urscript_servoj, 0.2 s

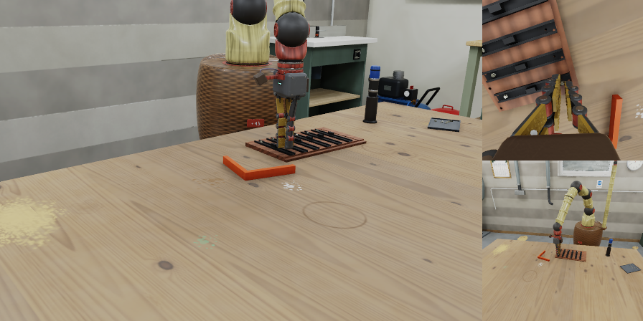R joints 1 29 30 86 0 35 -103, 627 -5 46, 0 0 -100, 98 21 0, 7. Torso joints 192. Base. Camera 1772 -334 389, -93 17 -32, 17 98 2
servoj([0.0112, 0.5004, 0.5209, 1.5057, 0.0028, 0.6128, -1.8057])
rq_move(242)
set_torso([0.192])
set_base([0.000, 0.000, 0.0000])

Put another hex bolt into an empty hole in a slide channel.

servoj([0.0117, 0.5058, 0.5234, 1.5034, 0.0042, 0.6075, -1.8076])
